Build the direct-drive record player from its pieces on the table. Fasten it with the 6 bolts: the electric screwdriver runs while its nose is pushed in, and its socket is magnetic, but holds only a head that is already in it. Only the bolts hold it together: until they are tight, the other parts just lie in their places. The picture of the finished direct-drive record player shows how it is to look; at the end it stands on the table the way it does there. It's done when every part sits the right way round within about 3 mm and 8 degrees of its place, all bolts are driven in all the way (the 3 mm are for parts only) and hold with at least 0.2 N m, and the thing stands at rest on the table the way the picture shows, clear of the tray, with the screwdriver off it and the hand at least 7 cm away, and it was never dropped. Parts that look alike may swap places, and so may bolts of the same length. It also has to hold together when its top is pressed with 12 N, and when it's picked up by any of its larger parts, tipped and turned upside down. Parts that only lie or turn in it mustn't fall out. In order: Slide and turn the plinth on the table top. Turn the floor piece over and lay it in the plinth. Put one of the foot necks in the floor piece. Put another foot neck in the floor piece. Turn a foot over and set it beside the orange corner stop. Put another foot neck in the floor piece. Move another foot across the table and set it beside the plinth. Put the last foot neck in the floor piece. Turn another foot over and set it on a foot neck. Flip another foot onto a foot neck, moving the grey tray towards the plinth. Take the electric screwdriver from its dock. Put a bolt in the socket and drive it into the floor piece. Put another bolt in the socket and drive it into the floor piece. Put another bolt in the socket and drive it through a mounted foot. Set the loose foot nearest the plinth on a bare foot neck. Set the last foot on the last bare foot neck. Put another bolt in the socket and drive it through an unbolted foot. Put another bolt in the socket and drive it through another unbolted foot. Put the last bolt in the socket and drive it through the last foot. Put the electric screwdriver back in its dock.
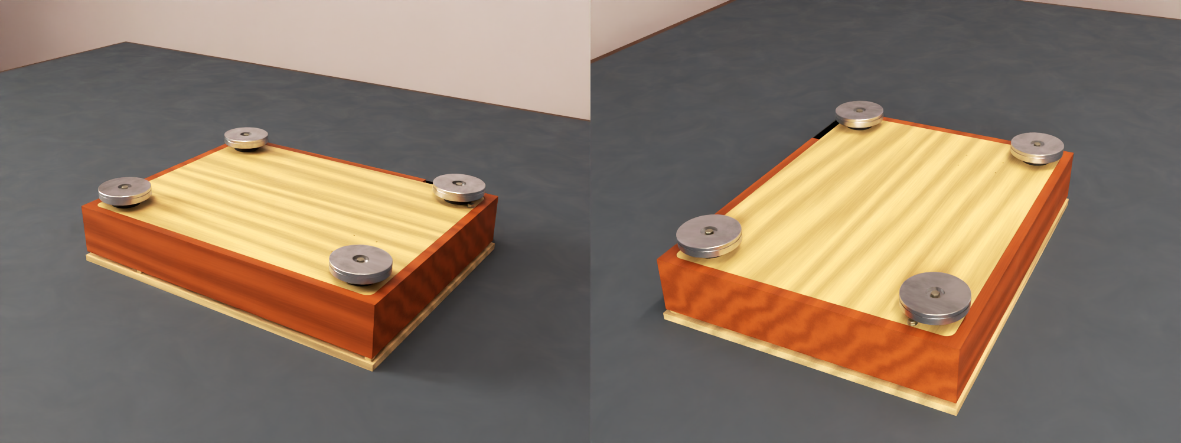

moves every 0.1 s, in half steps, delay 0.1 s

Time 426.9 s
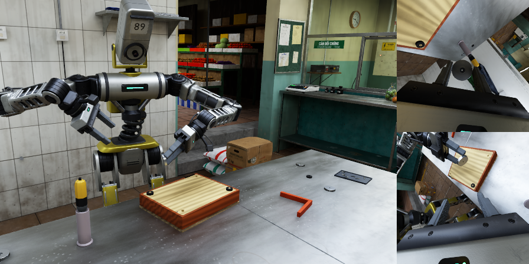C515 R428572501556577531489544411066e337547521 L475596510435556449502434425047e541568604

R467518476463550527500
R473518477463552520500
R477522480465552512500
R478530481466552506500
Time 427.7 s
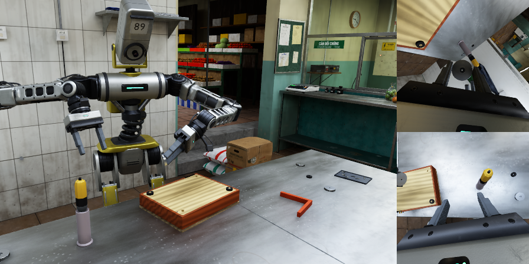C515 R418589493537586466431501428066e327548529 L475596511435556449502434425047e541568604

R492590498
R493570500
R496546501
R497520499
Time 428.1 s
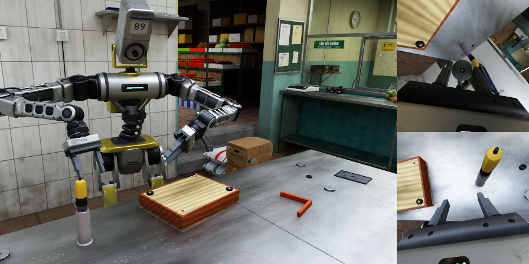C515 R416607493537587466431501428066e326552530 L475596510435556449502434425047e541568604

hold
hold
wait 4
R503500501 L504500502500498500500 B500500507
R519500499500496500500 L516500509500496500500 B500500523
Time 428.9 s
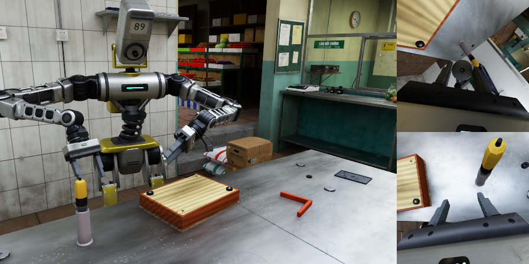C515 R416608493537587466431501427066e327552529 L475596511435556448502434425047e541568605

R540500499500490500500e531504474 L535500520500490500500 B500500541
R554500502500488500500 L547500526500488500500e520486544 B500500551
R547498505498490501500 L537500523500490500500 B500500550
R518500502 L512498511 B500500539
